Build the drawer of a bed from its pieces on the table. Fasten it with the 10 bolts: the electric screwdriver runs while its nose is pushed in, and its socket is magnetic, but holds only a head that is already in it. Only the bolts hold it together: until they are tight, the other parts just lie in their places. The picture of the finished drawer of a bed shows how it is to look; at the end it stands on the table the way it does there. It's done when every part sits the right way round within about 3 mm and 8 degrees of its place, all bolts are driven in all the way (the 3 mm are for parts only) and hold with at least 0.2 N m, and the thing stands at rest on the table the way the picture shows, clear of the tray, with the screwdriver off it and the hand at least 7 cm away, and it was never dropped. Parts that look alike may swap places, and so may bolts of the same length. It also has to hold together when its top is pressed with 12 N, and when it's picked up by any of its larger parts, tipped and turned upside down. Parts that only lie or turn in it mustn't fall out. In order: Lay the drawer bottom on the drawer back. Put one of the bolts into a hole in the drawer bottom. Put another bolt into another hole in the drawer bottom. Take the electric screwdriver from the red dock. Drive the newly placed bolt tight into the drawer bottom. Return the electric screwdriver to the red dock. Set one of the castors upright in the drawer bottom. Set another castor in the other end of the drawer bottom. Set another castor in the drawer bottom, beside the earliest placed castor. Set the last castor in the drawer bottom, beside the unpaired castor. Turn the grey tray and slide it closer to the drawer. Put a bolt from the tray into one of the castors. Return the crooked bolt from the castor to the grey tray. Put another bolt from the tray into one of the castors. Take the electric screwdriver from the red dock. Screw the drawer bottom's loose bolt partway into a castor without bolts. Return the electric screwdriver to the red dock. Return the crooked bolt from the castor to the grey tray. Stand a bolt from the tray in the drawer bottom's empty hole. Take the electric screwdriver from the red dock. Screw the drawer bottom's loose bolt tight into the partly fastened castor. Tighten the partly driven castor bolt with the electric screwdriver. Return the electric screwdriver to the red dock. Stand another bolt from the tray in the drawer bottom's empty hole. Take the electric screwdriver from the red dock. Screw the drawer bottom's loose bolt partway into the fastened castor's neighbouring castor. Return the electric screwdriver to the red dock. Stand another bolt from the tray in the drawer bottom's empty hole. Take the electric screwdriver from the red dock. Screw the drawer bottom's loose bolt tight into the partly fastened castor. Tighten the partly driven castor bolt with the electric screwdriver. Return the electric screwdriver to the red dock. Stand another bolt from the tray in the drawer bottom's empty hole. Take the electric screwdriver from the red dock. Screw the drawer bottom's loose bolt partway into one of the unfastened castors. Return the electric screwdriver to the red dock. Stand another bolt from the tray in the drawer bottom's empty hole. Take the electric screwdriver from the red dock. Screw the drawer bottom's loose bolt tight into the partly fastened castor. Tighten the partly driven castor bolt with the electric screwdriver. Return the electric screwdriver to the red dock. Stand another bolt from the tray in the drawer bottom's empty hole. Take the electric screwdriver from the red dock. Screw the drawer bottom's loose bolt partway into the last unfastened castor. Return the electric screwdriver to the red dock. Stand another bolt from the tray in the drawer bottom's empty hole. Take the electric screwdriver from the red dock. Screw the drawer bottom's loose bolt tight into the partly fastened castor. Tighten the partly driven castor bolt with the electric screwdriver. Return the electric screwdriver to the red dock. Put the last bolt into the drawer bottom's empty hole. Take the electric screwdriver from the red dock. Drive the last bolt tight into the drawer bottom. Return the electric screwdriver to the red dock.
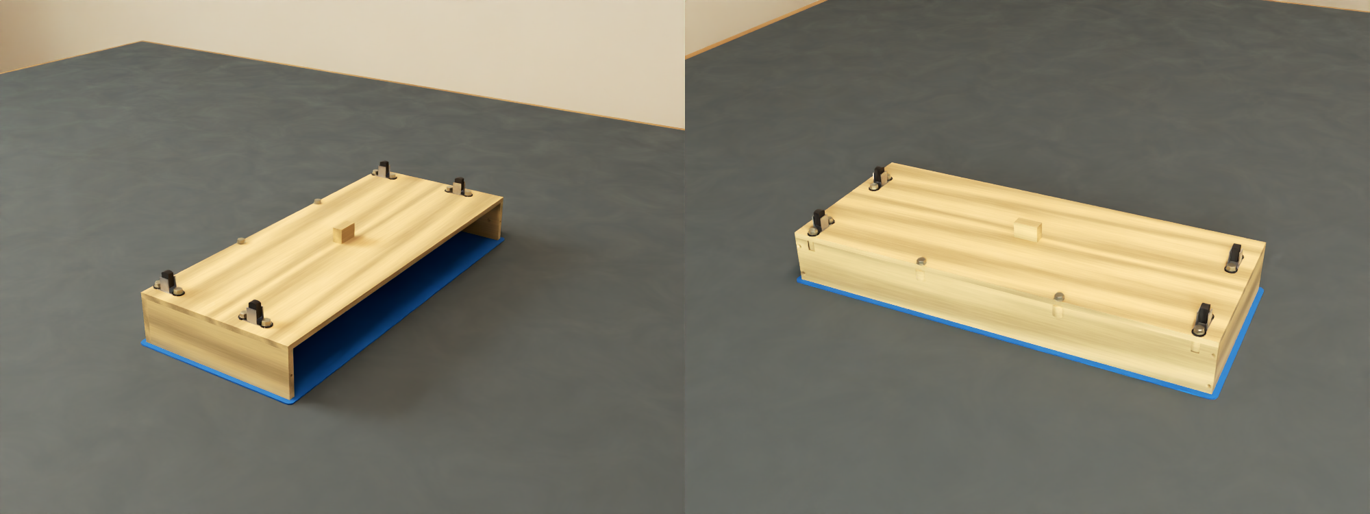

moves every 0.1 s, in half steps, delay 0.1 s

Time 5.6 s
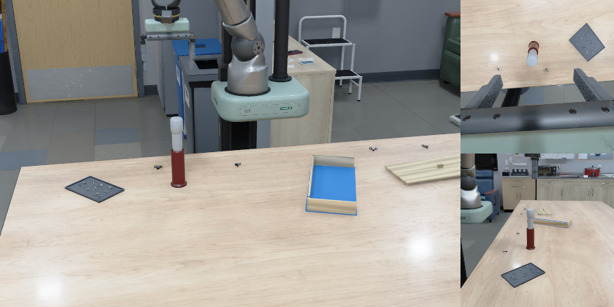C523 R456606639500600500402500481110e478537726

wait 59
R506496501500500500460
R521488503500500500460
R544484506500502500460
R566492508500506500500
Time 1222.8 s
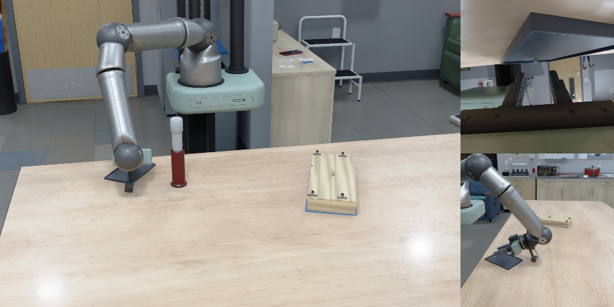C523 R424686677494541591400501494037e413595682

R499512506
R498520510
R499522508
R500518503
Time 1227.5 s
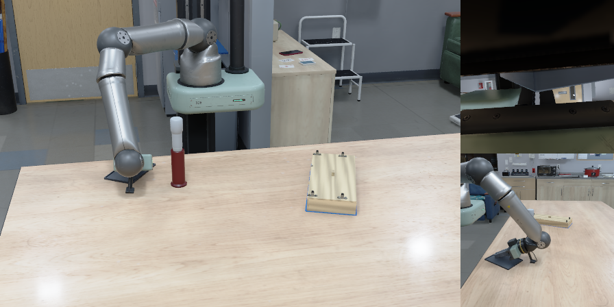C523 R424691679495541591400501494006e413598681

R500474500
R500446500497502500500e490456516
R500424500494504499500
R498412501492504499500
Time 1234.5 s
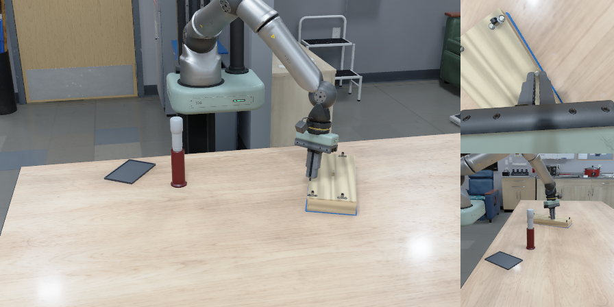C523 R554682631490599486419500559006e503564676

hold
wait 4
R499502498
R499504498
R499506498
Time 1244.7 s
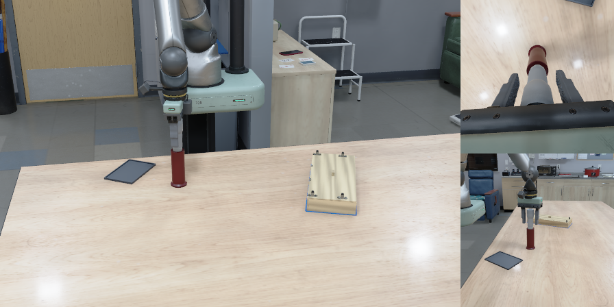C523 R459661646500600500509500600047e449532702

R500500500500500500460
R500498500500500500490
R500498500500500500490
R500498500500500500490
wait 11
R500492500
R500474500
R500450500
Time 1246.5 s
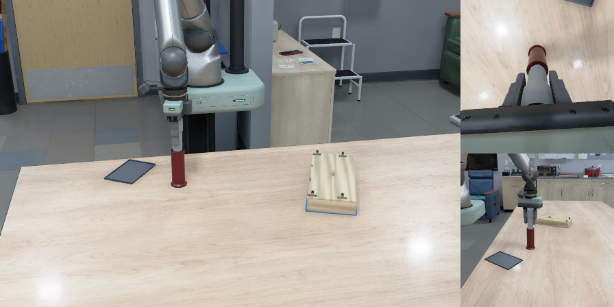C523 R459660646500600500509500600036e449530704

R500428500
R500414497
R500406497e512468555
R507408496
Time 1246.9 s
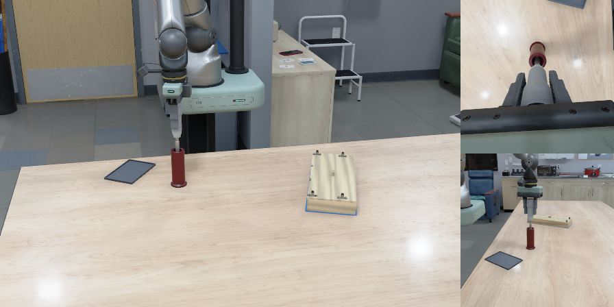C523 R459643645500600500509500600036e452523715

R529422494500494500500
R555444488500484500500
R570474484500474500500
R574496486500468500500
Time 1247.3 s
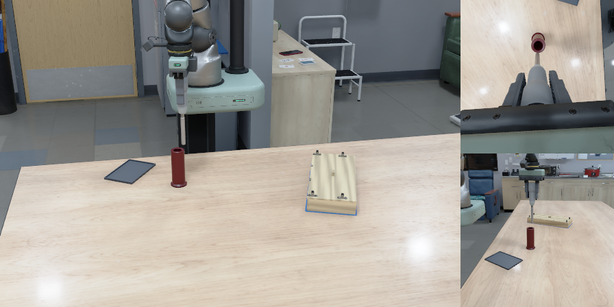C523 R467628644500600500500500600036e457521719

R574504486500466500500
R571506486500464500500
R571510486500464500500e502516467
R570510484500466500500
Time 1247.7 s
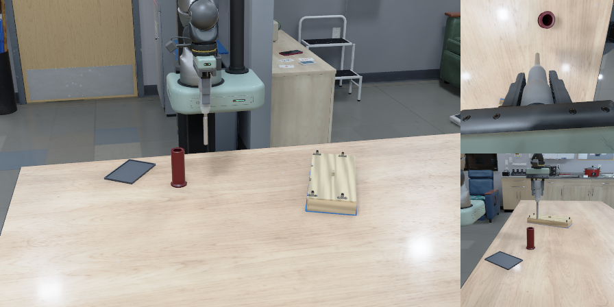C523 R483630641499600500474500596036e459523712

R568510485499466498500
R571510486499464498500
R569510487500464500500
R571510486500464500500
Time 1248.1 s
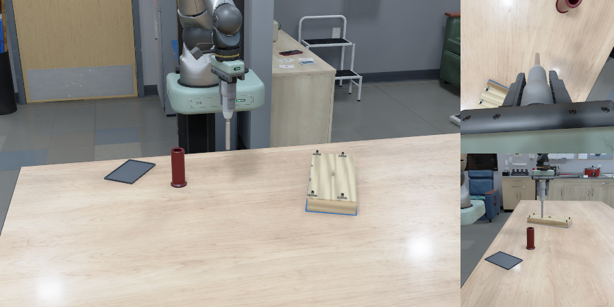C523 R499632637500600499449500586036e462527705

R571512486500464500500
R571512486500466500500
R568512485500466500500e517530458
R568512485499464498500
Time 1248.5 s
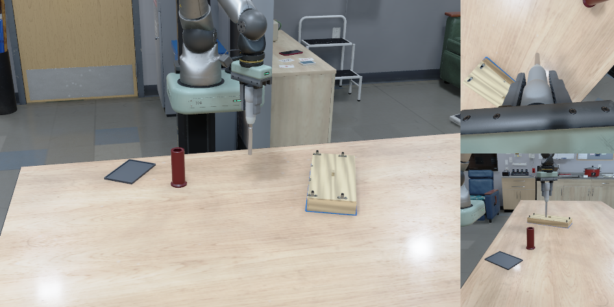C523 R513635635499600500430500571036e466531698

R570512484500464497500
R571510486500466500500
R569512487500466500500
R569512487500464500500
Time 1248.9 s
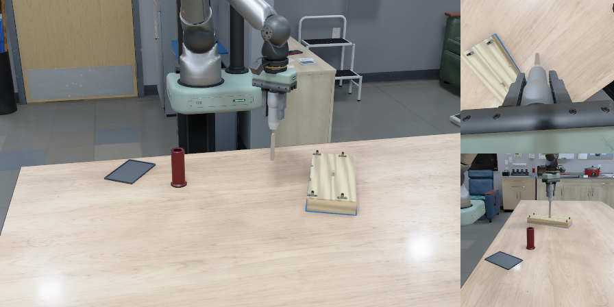C523 R530638631500600500412500547036e473540687

R568514485499464498500
R567514487499468498500e534542466
R564518486500476500500
R555522488500484500500
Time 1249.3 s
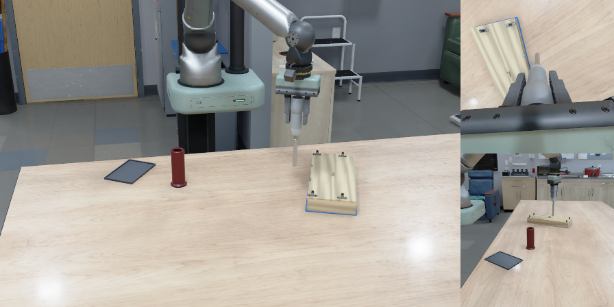C523 R545642628500600500403500523036e481550680

R538524492
R517522496499498498500
R506512498
hold
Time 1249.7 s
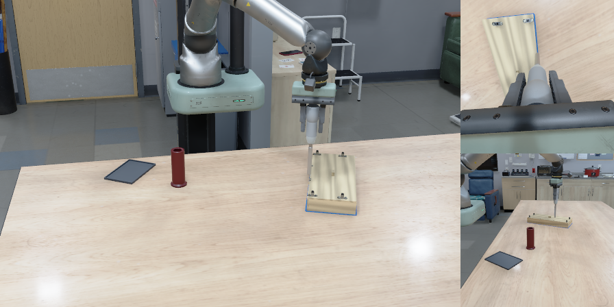C523 R552647627500600500402500518036e485554678

hold
hold
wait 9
R501502504
R502506512
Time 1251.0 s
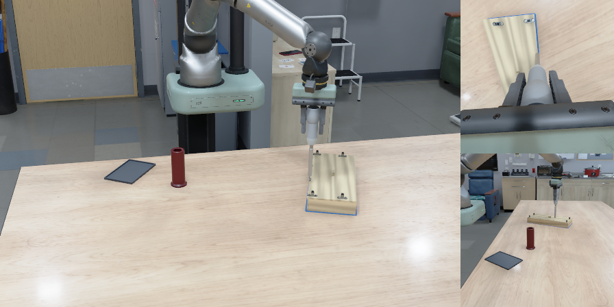C523 R552647627501600500402501518036e485554678

R503508513
R500510510
R501508504
R501504502
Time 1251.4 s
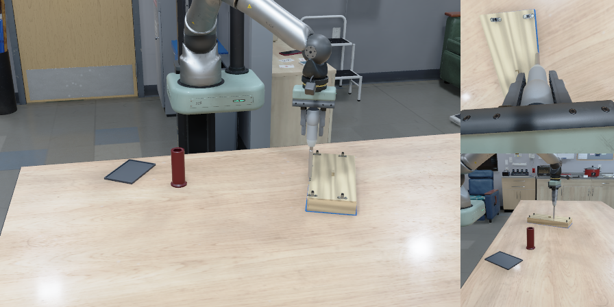C523 R552649629501600500402501518036e486553678

R501504502
R501504502
R500504500
R500506500
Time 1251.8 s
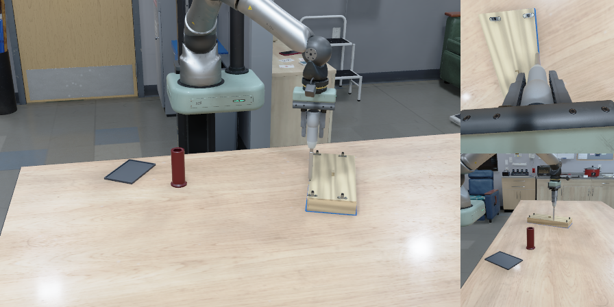C523 R553651629501600500402501518036e486554678

R500506500
R500508500
R500510500
hold
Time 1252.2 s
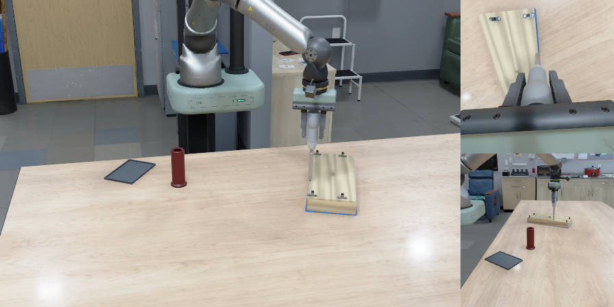C523 R553651629501600500402501518036e486554678

R500508500
R499508498
R499508498
hold
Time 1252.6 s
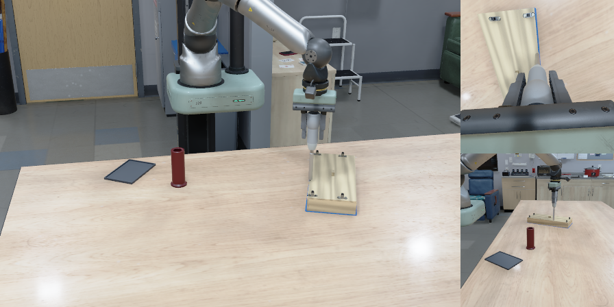C523 R553652629501600500402501518036e486555677

R500506500
R501506502
hold
R498506501
